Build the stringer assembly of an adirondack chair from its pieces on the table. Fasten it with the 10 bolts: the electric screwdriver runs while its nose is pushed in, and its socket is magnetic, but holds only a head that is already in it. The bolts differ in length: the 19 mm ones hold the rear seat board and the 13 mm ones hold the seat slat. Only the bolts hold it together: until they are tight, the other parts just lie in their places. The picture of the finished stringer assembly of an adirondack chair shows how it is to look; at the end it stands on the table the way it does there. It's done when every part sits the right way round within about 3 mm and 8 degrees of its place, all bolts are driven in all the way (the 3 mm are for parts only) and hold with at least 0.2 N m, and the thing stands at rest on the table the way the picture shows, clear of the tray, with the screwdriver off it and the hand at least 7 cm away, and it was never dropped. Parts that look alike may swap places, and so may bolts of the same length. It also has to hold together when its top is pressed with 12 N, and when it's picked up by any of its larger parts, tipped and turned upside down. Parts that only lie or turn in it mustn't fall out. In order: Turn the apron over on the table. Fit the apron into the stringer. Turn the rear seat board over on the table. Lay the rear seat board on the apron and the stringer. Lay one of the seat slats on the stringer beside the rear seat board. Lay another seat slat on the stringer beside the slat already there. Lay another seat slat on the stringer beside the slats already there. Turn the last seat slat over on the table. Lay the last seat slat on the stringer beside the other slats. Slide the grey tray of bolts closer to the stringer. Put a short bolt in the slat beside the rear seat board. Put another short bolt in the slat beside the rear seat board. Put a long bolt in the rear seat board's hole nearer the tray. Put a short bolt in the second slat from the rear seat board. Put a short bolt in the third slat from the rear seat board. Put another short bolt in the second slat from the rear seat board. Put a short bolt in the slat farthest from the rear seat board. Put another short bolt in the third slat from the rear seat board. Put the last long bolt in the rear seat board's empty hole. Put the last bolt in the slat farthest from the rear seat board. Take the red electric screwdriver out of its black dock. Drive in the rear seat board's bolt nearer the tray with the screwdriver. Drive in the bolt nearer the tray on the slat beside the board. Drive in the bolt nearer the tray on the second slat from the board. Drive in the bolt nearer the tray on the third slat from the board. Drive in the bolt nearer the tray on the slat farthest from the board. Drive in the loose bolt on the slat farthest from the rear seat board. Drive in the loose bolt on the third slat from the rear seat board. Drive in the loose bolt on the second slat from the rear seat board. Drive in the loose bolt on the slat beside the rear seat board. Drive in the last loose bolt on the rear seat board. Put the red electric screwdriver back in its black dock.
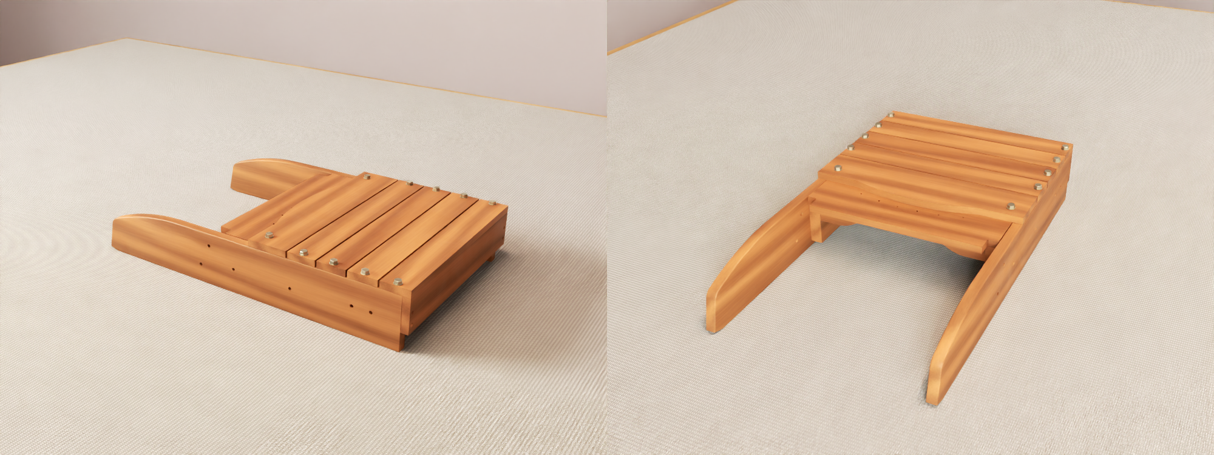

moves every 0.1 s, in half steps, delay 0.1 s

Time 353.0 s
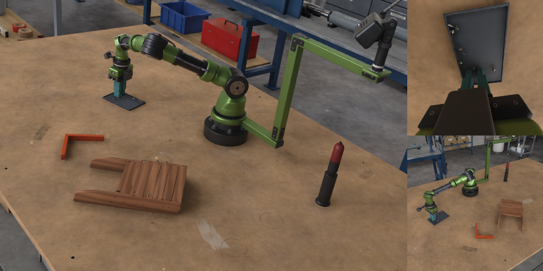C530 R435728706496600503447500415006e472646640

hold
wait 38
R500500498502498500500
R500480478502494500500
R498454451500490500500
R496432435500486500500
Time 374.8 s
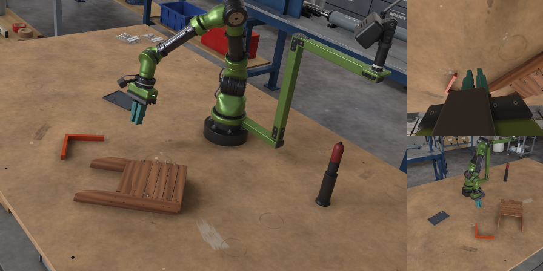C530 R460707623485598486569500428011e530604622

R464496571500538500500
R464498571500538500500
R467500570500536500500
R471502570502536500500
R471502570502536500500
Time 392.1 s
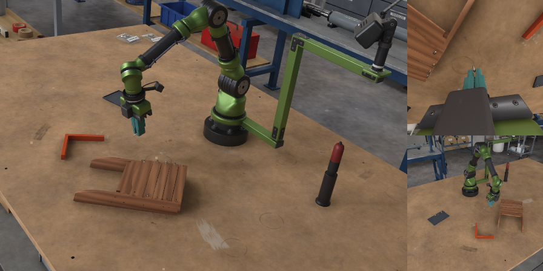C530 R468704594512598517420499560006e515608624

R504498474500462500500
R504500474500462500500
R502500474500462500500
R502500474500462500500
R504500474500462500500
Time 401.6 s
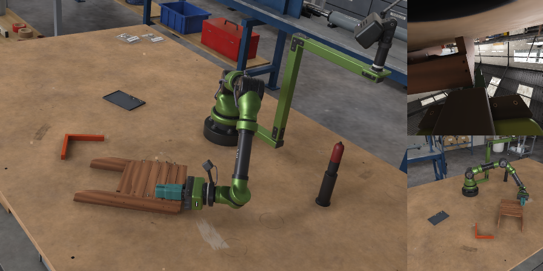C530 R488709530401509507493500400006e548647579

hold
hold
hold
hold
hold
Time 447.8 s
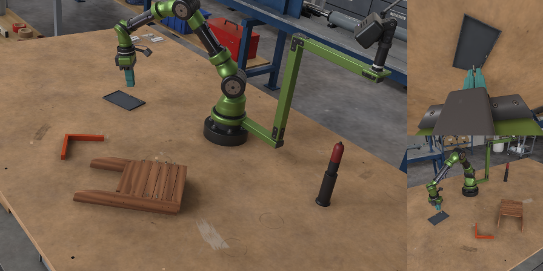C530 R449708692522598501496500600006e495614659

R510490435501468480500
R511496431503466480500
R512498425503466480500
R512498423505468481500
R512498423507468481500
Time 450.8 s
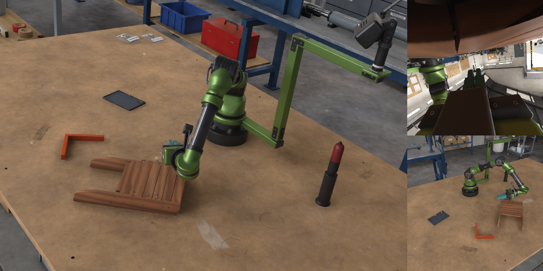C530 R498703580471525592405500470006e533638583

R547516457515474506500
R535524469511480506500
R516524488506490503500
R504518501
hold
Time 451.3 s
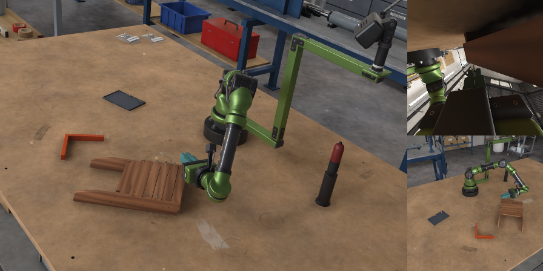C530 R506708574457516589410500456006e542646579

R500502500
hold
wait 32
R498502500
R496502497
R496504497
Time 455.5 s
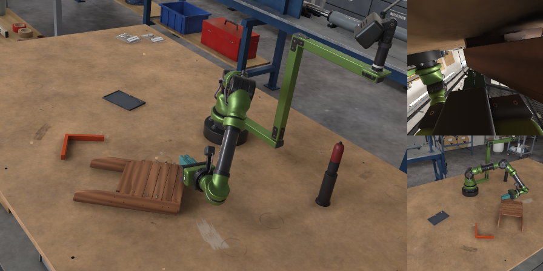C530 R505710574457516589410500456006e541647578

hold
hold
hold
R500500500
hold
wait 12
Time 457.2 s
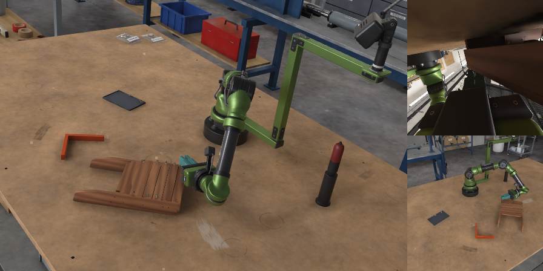C530 R505710574457516589410500456006e541648578

hold
hold
hold
hold
hold
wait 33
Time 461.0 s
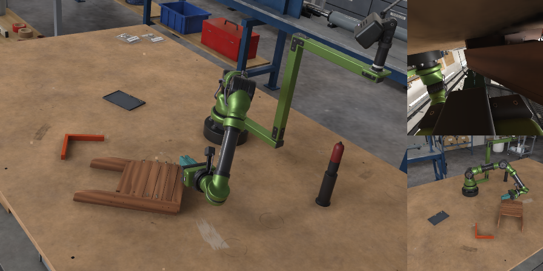C530 R505710574457516589410500456006e541648578

hold
hold
hold
R500500500500500500514
R500502500500500500505
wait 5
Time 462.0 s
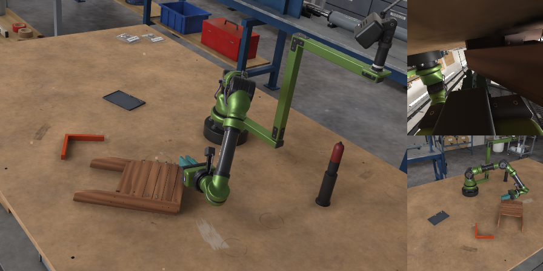C530 R505710574457516589410500456011e541648578

R500502500
hold
R502502500
hold
hold
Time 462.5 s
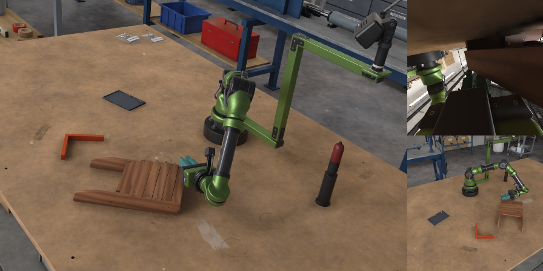C530 R505711574457516589410500456011e541648578

hold
R498494500
R498490500
R500486500
R498474502498500498500
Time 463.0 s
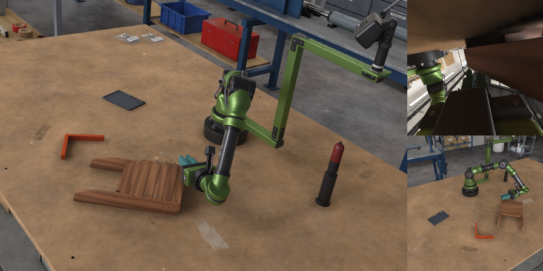C530 R505708574457517589410500456011e542647579

R491452507492500497500e486450522
R474446520485502494500
R448464544478506488500
R429486562474506488500
R422496569472506487500
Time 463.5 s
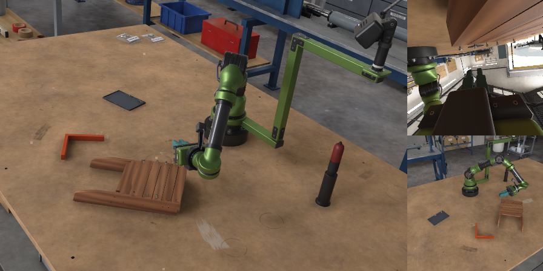C530 R493699584462536585409500459011e530629590

R424498571472506487500
R426498573474506488500
R431496574473506490500
R439494579471506489500
R448494585471504489500
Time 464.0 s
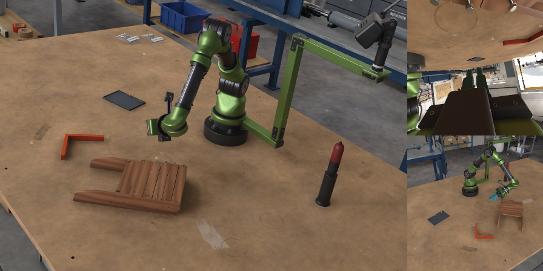C530 R474698605472561574406500465011e518613611

R453496590473504490500
R457498592473504490500
R461498595473504490500
R464498596473506492500
R466494598473506492500
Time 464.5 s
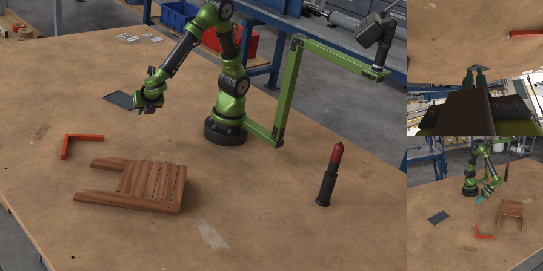C530 R464698629481579559405500469011e521603633

R472492601473504492500
R478494602473504492500
R484496601473506492500
R490498600473506492500
R492500600473504494500
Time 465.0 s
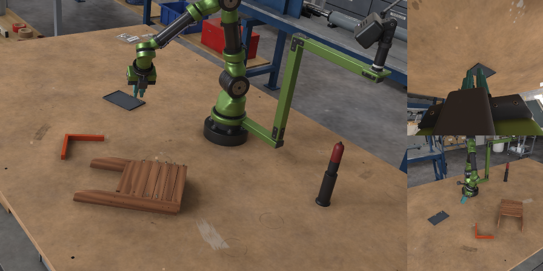C530 R459697659491593535403500474011e527599647

R495504605473504494500
R496514603473504494500
R497532595473506494500
R500554577473506494500
R502576551477504494500
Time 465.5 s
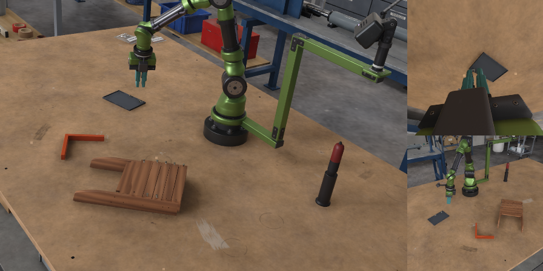C530 R458704682497599512402500479011e519601654

R504584525481502495500
R503578507486500498500
R502556500492500499500
R502526498
hold
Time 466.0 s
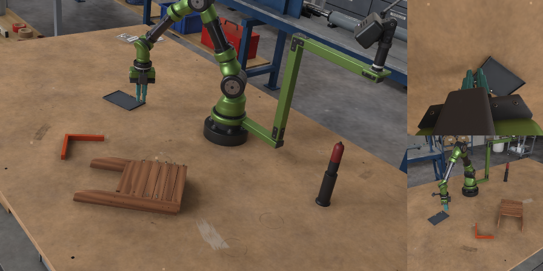C530 R459721685500600500402500480011e506607660

hold
hold
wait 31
R500502500500500500489
R496504512
R492506525
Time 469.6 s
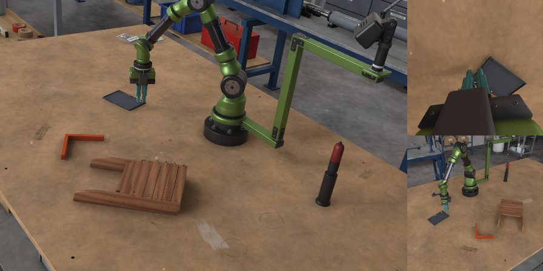C530 R459721687500600500402500480002e506607660

R491510533
R492512535
R496516528
R497520518e479514503
R498518510
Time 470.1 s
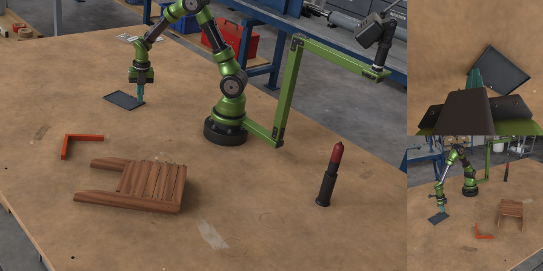C530 R457725694500600500402501480000e501611664

R499510504
R500506500
R498504500
R498504500
R500504500
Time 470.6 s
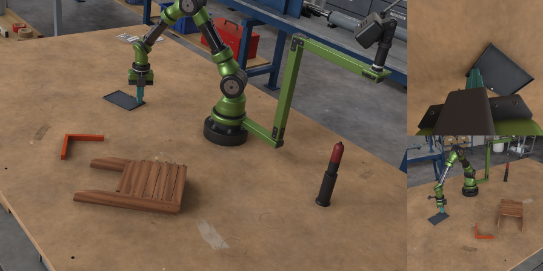C530 R457726694500600500402500480000e500612664

hold
hold
hold
hold
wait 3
R496504497
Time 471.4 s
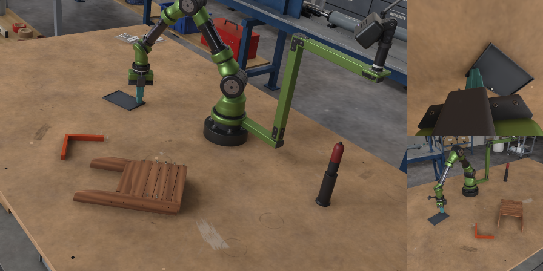C530 R457726694500600501402500480000e500612664

R487504492
R482504489
R482504489
R487504492
R493504495
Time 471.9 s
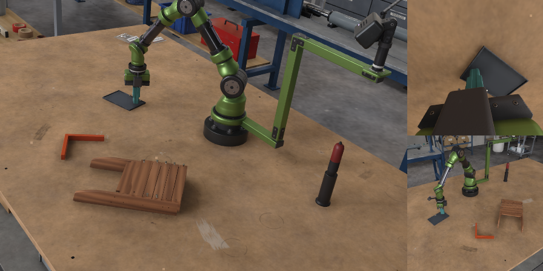C530 R453727692500600501402501480000e498613663

hold
hold
hold
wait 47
R502500498500504500500
R502492498506512501500
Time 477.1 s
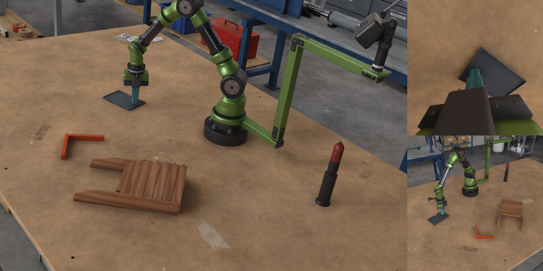C530 R453727692500600501402500480000e498613663

R502480498514520502500
R502470498520526503500
R504466501522528501514
R500468500520530499500
R498474500520530499500
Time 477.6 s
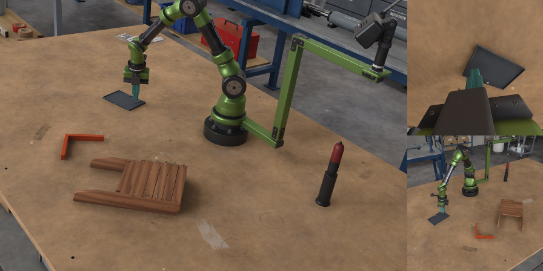C530 R453719692501598517400500504000e501610652

R494482499523530498500
R492488499523532496500
R490494498521532495500
R492498499521530493500
R490498498522530491500
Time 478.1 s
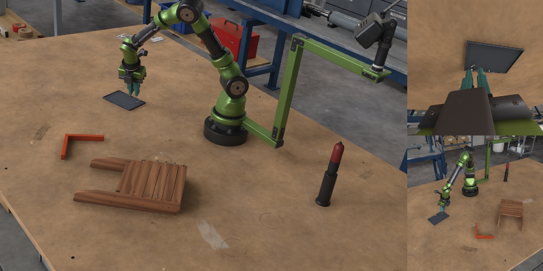C530 R451716691512593535406500533014e496614640

R488498498520530491500
R488500498520530491500e461546463
R488500500520530489500
R488500498518530489500
R488498498516530488500
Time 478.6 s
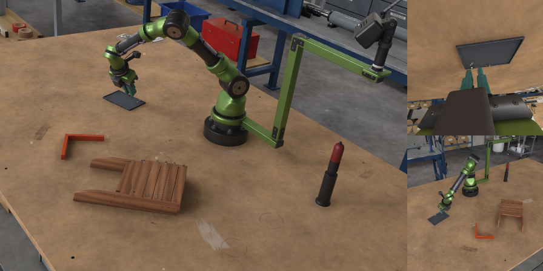C530 R448716691530584545417500556014e486626632

R488498496516530486500
R486498496517530484500
R486498496515530484500
R488500498515530484500
R490506498513530482500
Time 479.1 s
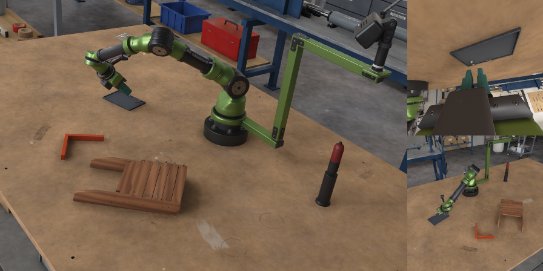C530 R444715690556570544439499579014e475643633

R492514499511530482500
R496522497508526485500
R500524498506520489500
R500516498503510492500
hold
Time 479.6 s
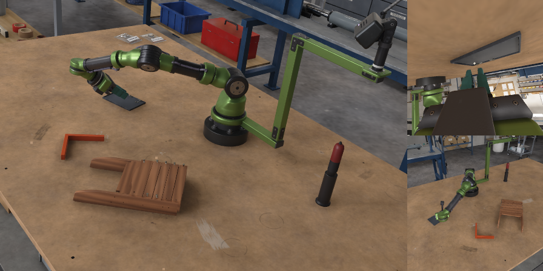C530 R443719690572559536456500590014e468658640

R500500500500500500500
hold
hold
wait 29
R510502504
R528506513
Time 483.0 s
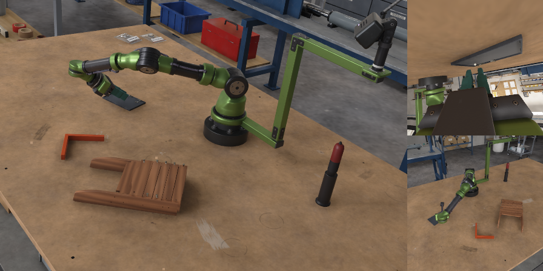C530 R444720690573558536456500590014e468658640

R542508519
R547508522500502500500
R541512521e506486489
R530522517
R518522513
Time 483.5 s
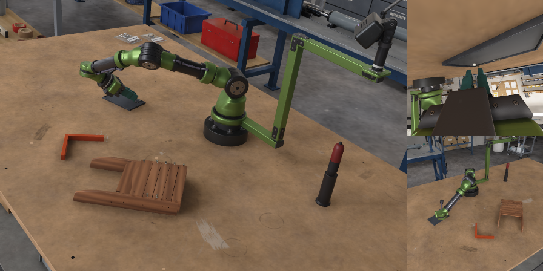C530 R455723695573559535457500590014e470653637

R507514505
R502506500
R500504498
R500504498
R500506498
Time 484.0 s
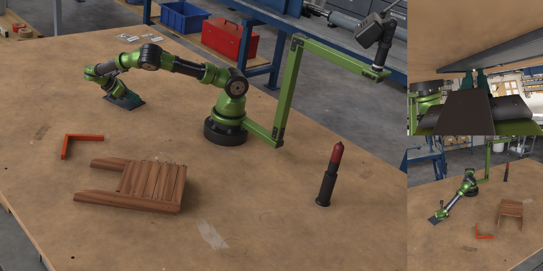C530 R456725696573558535457500590014e469654637

R500506500500500500486
hold
hold
hold
hold
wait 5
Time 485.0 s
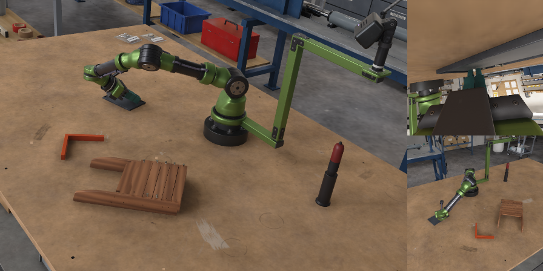C530 R456725696573558535457500590006e469654637

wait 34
R502488498497498504500
R502456498497496506500
R498424488496490510500
R494414465494484511500
R490428438492482513500
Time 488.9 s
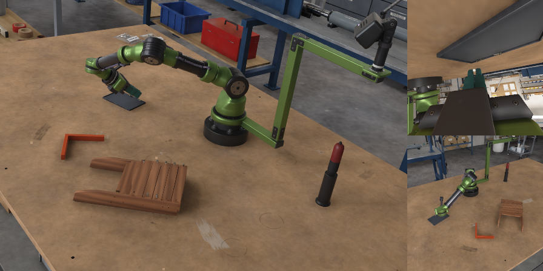C530 R455714694568563538452499588006e476641632

R485458415490480515500
R484482400488480514500e551456447
R484494396488480514500
R488500395488482514500
R492502395488482514500
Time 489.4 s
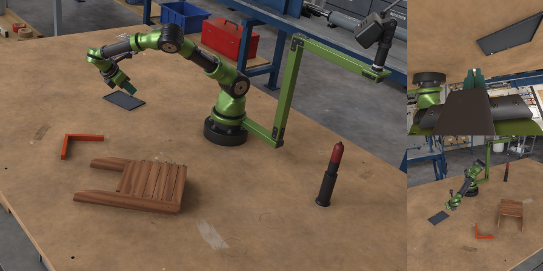C530 R451706666548577542435500576006e490628620

R494502396488480514500
R494500396486480514500
R498500396486480512500
R502502397486480512500
R508502398484480512500
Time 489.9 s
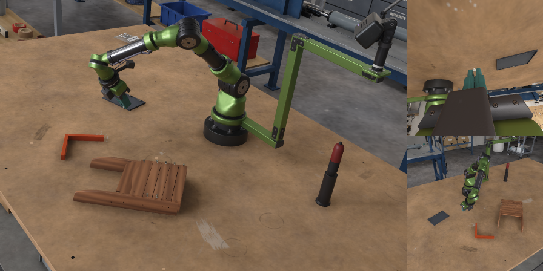C530 R450706641532586540423499563006e502621613

R514500397484480510500e544482481
R519500396484482510500
R525500397484482510500
R528500399482480509500
R529500397482480509500
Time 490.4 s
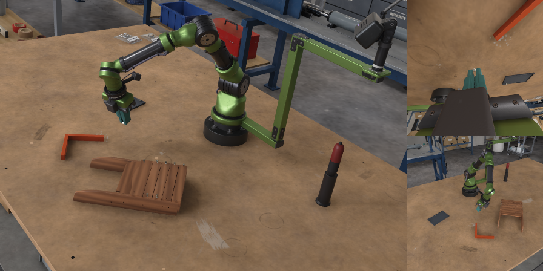C530 R455707612517594531412499548006e514616610

R529500397483480507500
R532500400483480505500
R536500402481480505500
R538500403481480507500e532494491
R542500403481480507500
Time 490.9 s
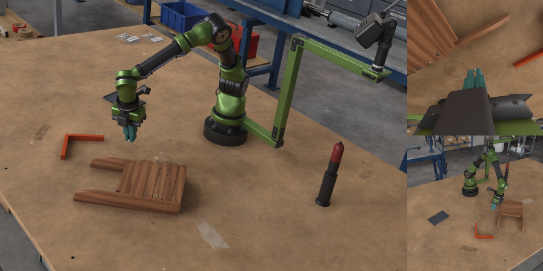C530 R465707582504599515404500529006e522614608

R545502406481480505500
R549502409481480503500
R553502411481480503500
R557502410481480503500
R559502410482480501500
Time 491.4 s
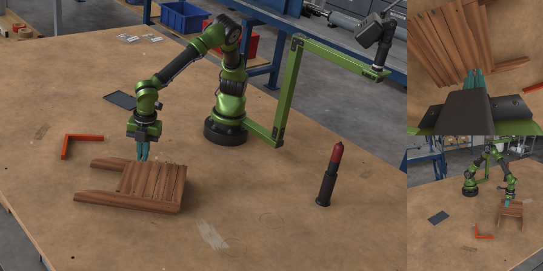C530 R479707557499600499401499510006e528613606

R559500410480480499500
R559496412480480499500e518506487
R553502421482482499500
R544514430484484499500
R530522450488488500500
